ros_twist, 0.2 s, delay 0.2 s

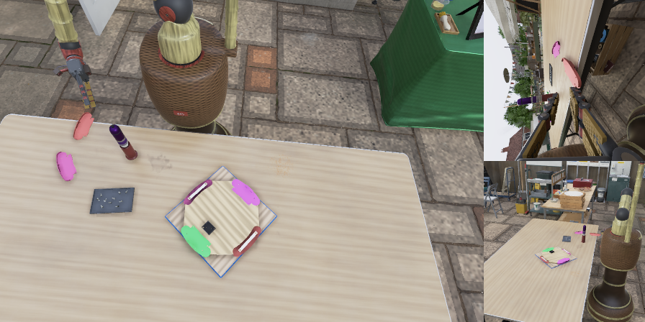R 190 -404 50, 85 43 -32, -28 -16 -95, 24. Base. Camera 858 241 959, -45 4 -89, -7 99 8

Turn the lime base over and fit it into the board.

twist: {linear: {x: -0.034, y: 0.004, z: -0.028}, angular: {x: 0.04, y: -0.40, z: -0.55}}
gripper: {position: 0.024}
cmd_vel: {linear: {x: 0.000, y: 0.000}, angular: {z: 0.00}}
